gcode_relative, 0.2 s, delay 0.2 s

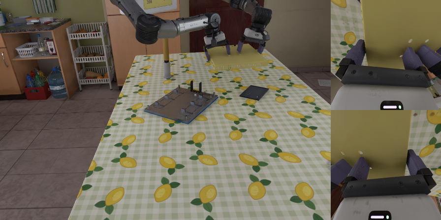R 484 35 174, 17 18 -97, -64 -72 -25, 94. L 587 152 183, -17 -18 -97, -64 -73 25, 94. Base. Camera 1297 -1037 571, -67 58 -47, 67 74 -6

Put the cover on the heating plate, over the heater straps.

M100 (base) 0.0 -1.2 -6.4
